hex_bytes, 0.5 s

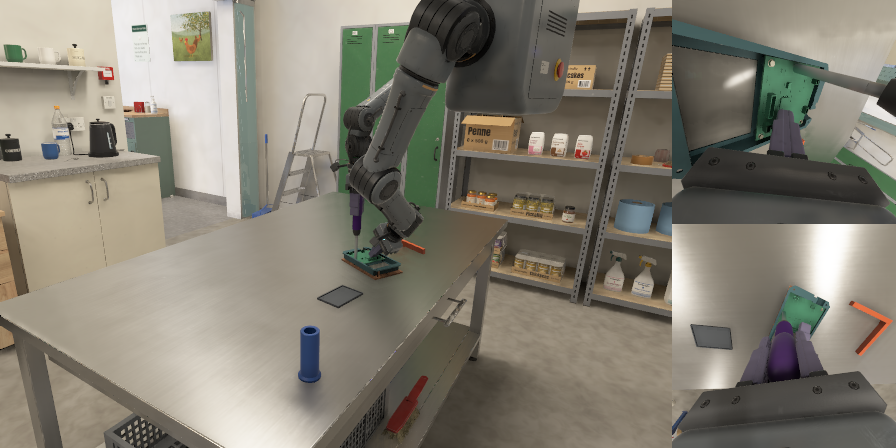R 77 366 1352, 1 100 0, 39 0 92, 34. L 143 522 1376, -38 74 55, -42 -67 61, 0. Base. Camera 561, 1 29 96, 100 -3 0

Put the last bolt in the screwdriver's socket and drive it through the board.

8038046E5800800800BE2800800800800800800FFF800800800
